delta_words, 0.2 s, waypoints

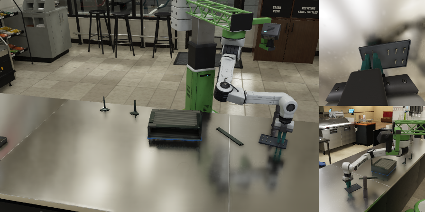R 677 932 1406, 0 100 0, -91 0 42, 11. Base. Camera 965, 0 45 89, 100 1 0

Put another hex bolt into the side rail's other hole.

R left 2 down 6 away 2 cw 2 B500500500
